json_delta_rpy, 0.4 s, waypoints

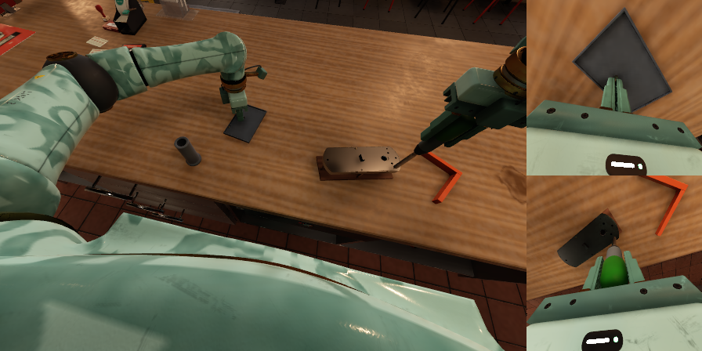R 466 -287 190, -1 0 -100, -12 -99 0, 35. L 578 190 15, 0 0 -100, -89 -45 0, 2. Base. Camera 171 13 482, 40 9 -91, 23 -97 0

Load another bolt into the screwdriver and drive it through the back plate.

{"right": {"position": {"x": -2.4, "y": 1.5, "z": 0.0}, "rotation": {"roll": 0.0, "pitch": -0.7, "yaw": 0.1}, "grip": 0.23}, "left": {"position": {"x": 0.5, "y": 0.3, "z": 0.0}, "grip": 0.00}, "base": {"forward": 0.0, "left": 0.6, "turn_left": 0.0}}
